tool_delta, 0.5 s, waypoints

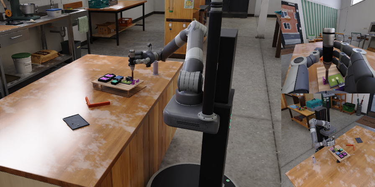R -56 538 1809, -74 -5 -67, -67 3 74, 27, tips 0 -27 176, 30 23 178, 0 24 177, -30 24 178. Base. Camera 751, -1 39 92, 100 2 0

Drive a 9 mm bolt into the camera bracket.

R494500500500499501485t500527489i500486496m500486495r500485495 B500500500
